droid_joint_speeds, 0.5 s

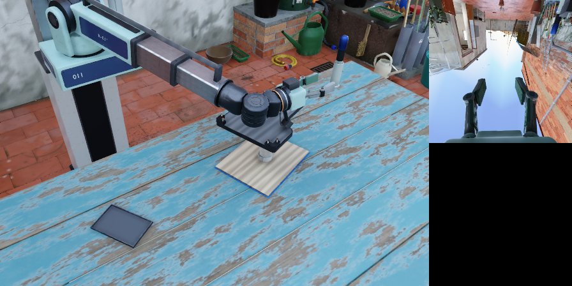R joints -20 82 129 129 99 -66 74, 739 466 314, 9 99 9, -99 10 -9, 58. Torso joints 665. Base. Camera 1347 -303 878, -64 42 -65, 55 83 0

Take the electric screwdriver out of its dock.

[-0.20, 0.12, 0.022, 0.022, -0.53, -0.16, -0.09, 0.40, 0.000, 0.000, 0.000, 0.000]
